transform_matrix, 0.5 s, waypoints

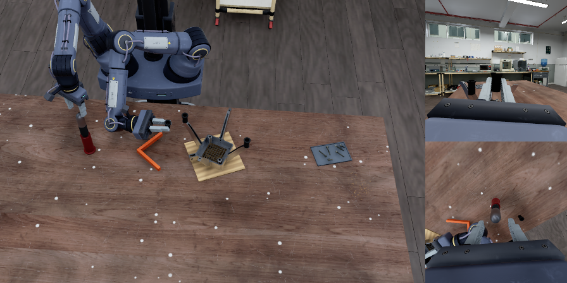R 488 -198 259, 0 0 -100, -50 -86 0, 54. L 490 131 197, 18 95 27, 98 -17 -8, 19. Base. Camera 1619 344 1661, -59 -2 -81, -6 100 2
right matrix: 0.865 -0.502 0.002 0.488 -0.502 -0.865 -0.001 -0.198 0.002 0.000 -1.000 0.259; gripper: 0.054
left matrix: 0.028 0.983 0.183 0.490 -0.276 -0.169 0.946 0.131 0.961 -0.077 0.266 0.197; gripper: 0.019
base: 0.000 0.000 0.000

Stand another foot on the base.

left matrix: -0.087 0.967 0.241 0.560 -0.364 -0.256 0.896 0.205 0.927 -0.009 0.374 0.222; gripper: 0.000
